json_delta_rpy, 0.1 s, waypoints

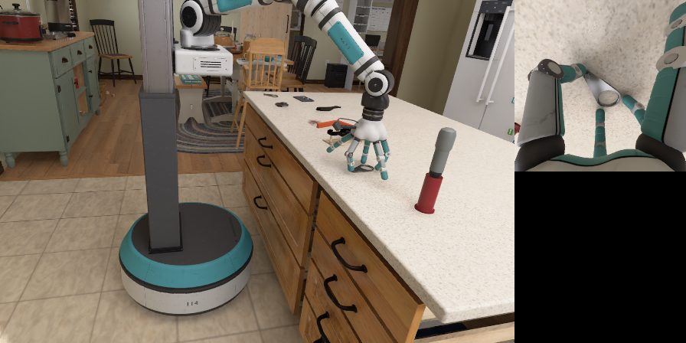R 522 -478 779, 0 0 -100, 95 32 0, 80, tips 0 -48 147, 113 -36 129, 28 39 147, -28 39 147, -113 -37 129. Base. Camera -51 -1357 1184, 23 88 -41, 97 -23 6

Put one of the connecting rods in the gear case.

{"arm": {"position": {"x": -0.4, "y": -1.4, "z": -5.3}, "rotation": {"roll": -0.1, "pitch": 0.0, "yaw": 0.1}, "grip": 0.48, "thumb": {"thumb_x": 0.0, "thumb_y": 3.6, "thumb_z": 0.0}, "index": {"index_x": 0.1, "index_y": 0.0, "index_z": -0.1}, "middle": {"middle_x": -1.9, "middle_y": -1.9, "middle_z": -0.1}, "ring": {"ring_x": 2.0, "ring_y": -2.0, "ring_z": -0.1}, "little": {"little_x": -0.1, "little_y": 0.0, "little_z": -0.1}}, "base": {"forward": -0.3, "left": -0.3, "turn_left": 0.0}}
